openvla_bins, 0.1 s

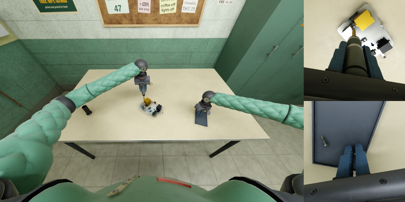R 399 109 865, -1 66 75, -99 11 -11, 6. L -68 -89 806, 0 65 76, 100 -1 1, 29. Base. Head -1 47. Camera 732, 0 -67 -74

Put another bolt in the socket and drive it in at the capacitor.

130 128 128 128 128 128 17 128 128 128 128 128 128 1 128 128 128 128 128
